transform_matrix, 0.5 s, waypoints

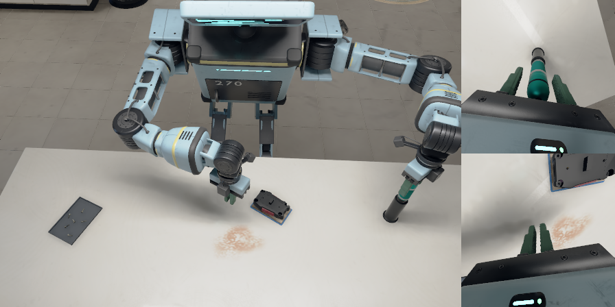R 504 -25 84, 0 1 -100, 48 88 1, 9. L 492 495 179, 0 0 -100, -64 77 0, 60. Base. Camera 1127 16 1073, -63 -4 -78, -6 100 0
right matrix: -0.879 0.477 0.003 0.504 0.477 0.879 0.005 -0.025 0.000 0.006 -1.000 0.084; gripper: 0.009
left matrix: -0.768 -0.641 -0.001 0.492 -0.641 0.768 -0.001 0.495 0.002 0.000 -1.000 0.179; gripper: 0.060
base: 0.000 0.000 0.000

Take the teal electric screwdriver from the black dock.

right matrix: -0.907 0.421 0.001 0.523 0.421 0.907 0.000 -0.140 -0.001 0.000 -1.000 0.085; gripper: 0.010
left matrix: -0.768 -0.641 -0.001 0.492 -0.641 0.768 -0.001 0.495 0.001 0.000 -1.000 0.174; gripper: 0.020
